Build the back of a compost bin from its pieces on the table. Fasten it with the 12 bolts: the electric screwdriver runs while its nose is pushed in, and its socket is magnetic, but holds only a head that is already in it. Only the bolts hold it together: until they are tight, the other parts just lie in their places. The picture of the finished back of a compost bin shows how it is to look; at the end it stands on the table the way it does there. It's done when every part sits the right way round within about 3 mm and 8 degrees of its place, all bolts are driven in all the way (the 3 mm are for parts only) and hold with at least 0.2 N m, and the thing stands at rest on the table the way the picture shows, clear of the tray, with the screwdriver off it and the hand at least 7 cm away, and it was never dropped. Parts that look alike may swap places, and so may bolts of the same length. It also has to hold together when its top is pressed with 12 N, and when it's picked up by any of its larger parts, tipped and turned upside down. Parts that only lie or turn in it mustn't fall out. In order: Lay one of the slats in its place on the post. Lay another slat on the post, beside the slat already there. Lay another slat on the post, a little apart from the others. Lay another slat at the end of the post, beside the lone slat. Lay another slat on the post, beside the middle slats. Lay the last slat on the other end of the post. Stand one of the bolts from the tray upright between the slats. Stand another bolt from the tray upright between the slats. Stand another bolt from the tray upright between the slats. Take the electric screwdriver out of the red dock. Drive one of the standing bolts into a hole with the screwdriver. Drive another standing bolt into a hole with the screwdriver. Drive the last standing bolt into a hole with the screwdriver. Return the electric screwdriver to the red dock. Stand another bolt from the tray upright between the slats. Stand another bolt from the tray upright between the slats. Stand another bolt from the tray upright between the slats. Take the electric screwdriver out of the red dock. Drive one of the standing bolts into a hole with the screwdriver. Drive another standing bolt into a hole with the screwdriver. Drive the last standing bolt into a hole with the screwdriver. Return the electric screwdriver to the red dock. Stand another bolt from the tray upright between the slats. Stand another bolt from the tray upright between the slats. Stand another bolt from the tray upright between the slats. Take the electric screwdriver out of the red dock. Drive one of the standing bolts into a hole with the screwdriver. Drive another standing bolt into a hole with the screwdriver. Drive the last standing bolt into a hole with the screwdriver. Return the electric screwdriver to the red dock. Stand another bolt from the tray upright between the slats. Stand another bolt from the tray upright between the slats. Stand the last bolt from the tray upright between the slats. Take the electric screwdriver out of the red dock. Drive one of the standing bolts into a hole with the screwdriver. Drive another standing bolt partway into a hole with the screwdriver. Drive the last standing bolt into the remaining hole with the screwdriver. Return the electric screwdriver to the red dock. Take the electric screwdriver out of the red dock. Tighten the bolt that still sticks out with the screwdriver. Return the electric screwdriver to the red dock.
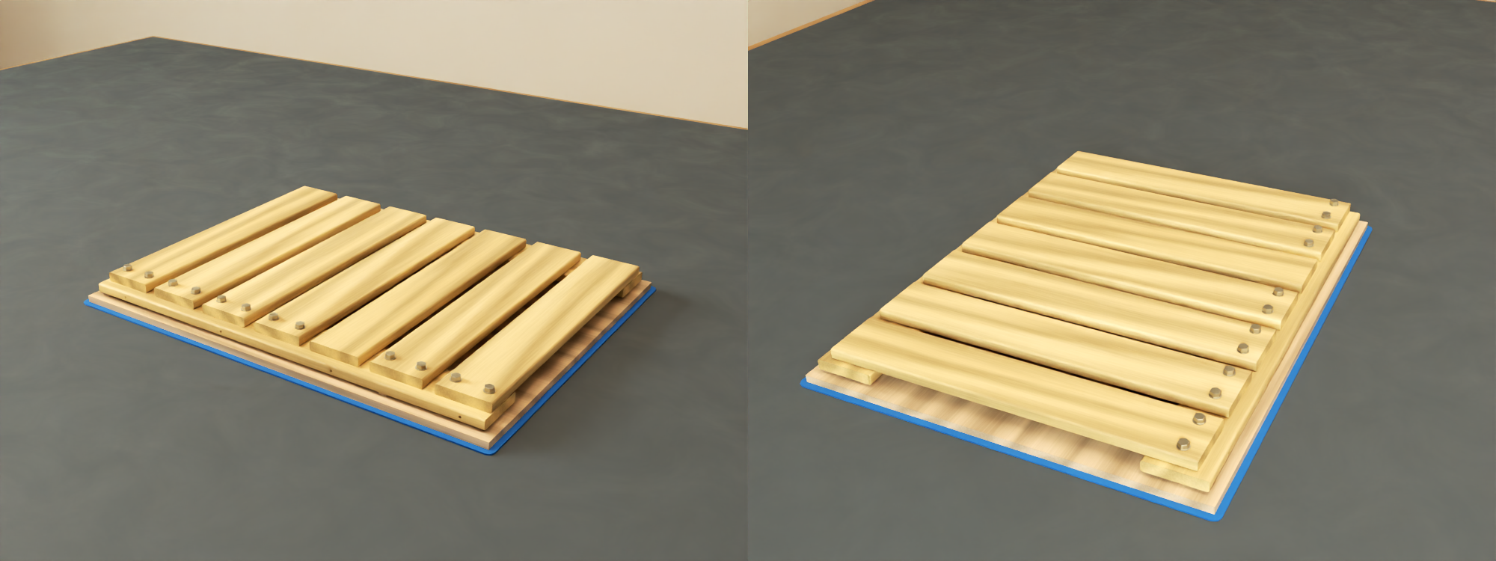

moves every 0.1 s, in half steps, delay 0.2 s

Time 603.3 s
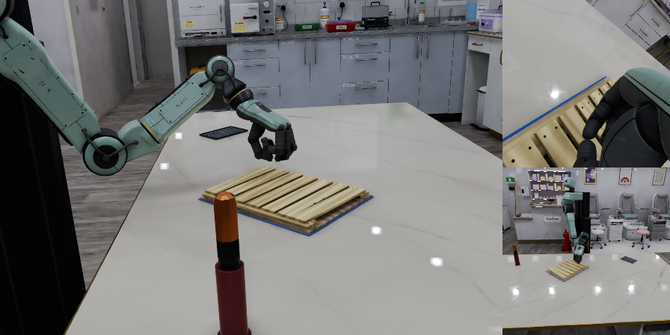C519 R506598558500600491595497468000t522545628i524568631m508553589r487549580e405582540

R470498596504476499500
R471498597506476501500
R474498595504476502500
R474500595503476500500
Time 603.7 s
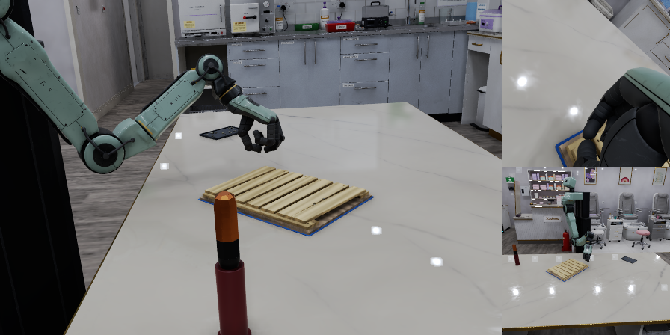C519 R499598580502600493599497487000t522545628i524568631m508553589r487549580e402582546

R473502593503476500500
R471502595504476499500
R471500595504476499500
R471500595504474502500
